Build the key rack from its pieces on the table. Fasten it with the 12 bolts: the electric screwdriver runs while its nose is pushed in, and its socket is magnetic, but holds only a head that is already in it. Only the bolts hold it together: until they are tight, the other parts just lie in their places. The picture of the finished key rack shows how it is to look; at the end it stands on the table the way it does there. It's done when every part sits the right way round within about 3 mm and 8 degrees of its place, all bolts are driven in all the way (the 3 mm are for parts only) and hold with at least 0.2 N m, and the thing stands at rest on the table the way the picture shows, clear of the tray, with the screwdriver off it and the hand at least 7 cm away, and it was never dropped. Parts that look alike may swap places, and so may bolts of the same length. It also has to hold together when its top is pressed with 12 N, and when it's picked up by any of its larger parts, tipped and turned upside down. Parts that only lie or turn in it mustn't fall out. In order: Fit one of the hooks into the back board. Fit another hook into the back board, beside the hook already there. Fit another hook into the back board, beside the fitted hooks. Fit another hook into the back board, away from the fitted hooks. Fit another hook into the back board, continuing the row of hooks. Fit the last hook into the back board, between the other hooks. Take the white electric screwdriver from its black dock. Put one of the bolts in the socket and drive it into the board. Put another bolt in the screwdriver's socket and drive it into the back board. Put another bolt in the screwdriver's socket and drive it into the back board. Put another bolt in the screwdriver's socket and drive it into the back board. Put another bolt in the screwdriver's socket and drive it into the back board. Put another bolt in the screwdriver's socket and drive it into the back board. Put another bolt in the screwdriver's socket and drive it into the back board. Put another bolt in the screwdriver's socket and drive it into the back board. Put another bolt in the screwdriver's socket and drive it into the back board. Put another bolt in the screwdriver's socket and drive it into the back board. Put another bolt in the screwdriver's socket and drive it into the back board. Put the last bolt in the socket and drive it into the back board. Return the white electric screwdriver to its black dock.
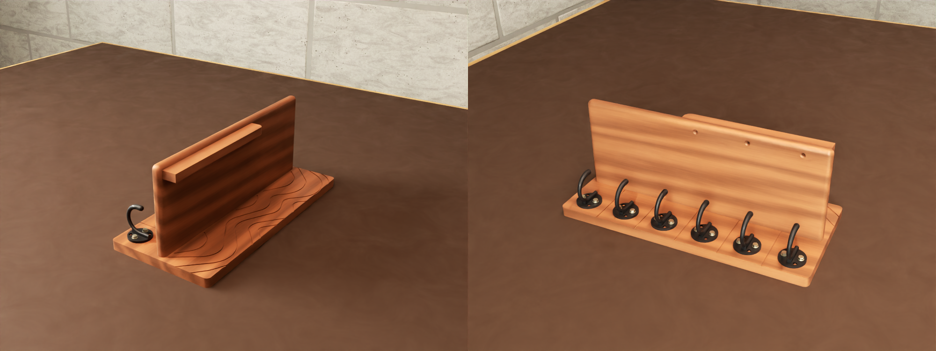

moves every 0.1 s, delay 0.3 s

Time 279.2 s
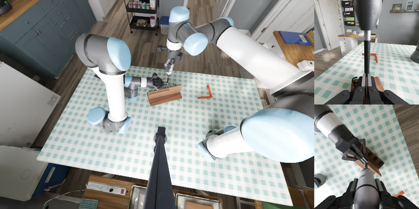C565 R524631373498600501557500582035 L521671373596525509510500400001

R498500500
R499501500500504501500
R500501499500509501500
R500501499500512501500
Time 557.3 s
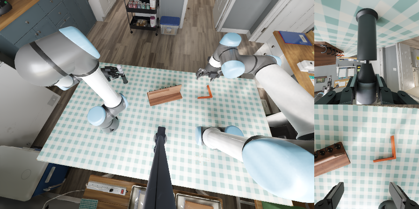C565 R585650364500600503599500489085 L427679410589534531467500594035

L500504500
L500503500
L500503500
L500503500
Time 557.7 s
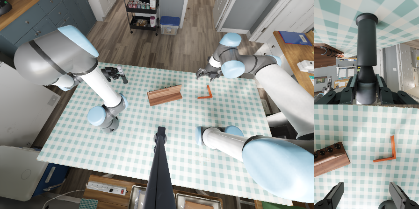C565 R585650364500600503599500489085 L427682410589533531467500594035

L500500500
L501498500
hold
hold
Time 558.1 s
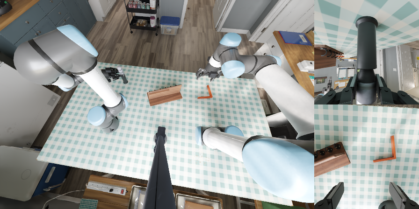C565 R585650364500600503599500489085 L427683410589534531467500594035

hold
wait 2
L501500500500501500540
L501500500500501500540
L500500500500500500536
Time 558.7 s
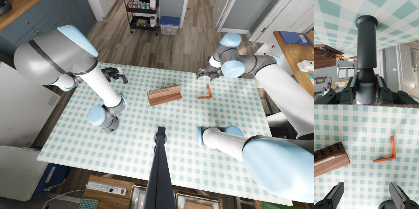C565 R585650364500600503599500489085 L427682410589534531467500594035

hold
hold
hold
L499500500
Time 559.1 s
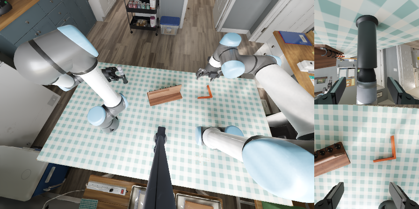C565 R585650364500600503599500489085 L427682410589534531467500594085

L496500499
L490500497
L483500494
L478500492
L476499491
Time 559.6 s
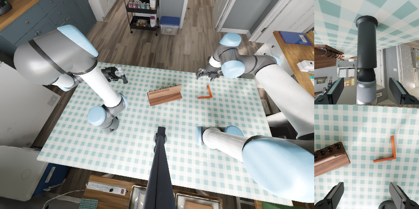C565 R585650364500600503599500489085 L426682410589534531467500594085

L478499492
L483500494
L490501497
L496501499
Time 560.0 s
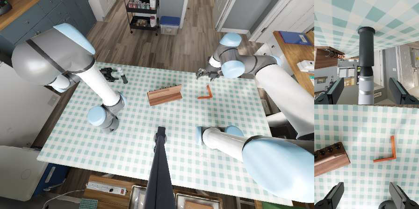C565 R585650364500600503599500489085 L417682406589534531467500594085

L499500499
hold
hold
hold
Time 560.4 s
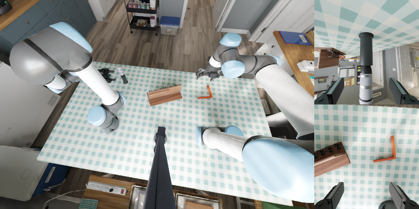C565 R585650364500600503599500489085 L412682405589534531467500594085

hold
hold
hold
hold
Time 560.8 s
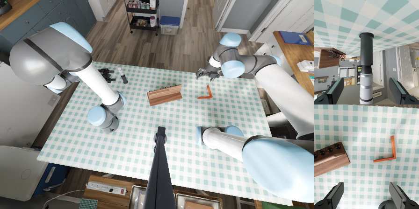C565 R585650364500600503599500489085 L412682405589534531467500594085

hold
hold
hold
hold
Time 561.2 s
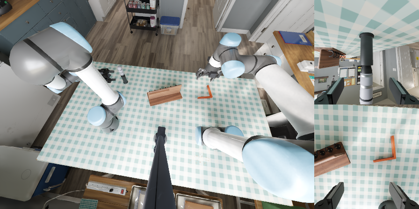C565 R585650364500600503599500489085 L412682405589534531467500594085

done
